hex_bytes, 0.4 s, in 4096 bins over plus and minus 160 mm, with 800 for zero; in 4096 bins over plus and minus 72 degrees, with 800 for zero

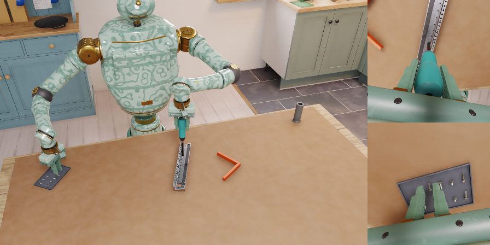R -596 1064 1081, 0 100 0, -38 0 -92, 15. L -20 895 1171, 0 100 0, -100 0 9, 37. Base. Camera 1108, -1 60 80, 100 1 0

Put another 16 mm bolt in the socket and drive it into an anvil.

800800800800800800DC781681F827800800800C0C800800800
